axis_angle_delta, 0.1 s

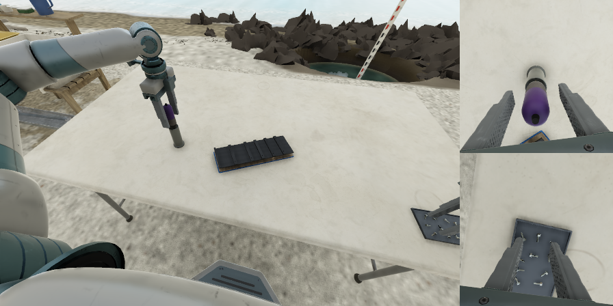R 449 -544 799, 0 0 -100, 99 13 0, 42. L 586 364 906, 0 1 -100, 100 1 0, 70. Base. Head 14 50. Camera 129 18 1331, 62 16 -77, 24 -97 0

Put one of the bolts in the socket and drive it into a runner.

right position: 0.0 0.0 0.0
left position: 0.0 0.0 0.0; rotation: 0.34 0.94 0.01 0.1; gripper: 3.0
base: 0.0 0.0 0.0
head: -0.2 0.1
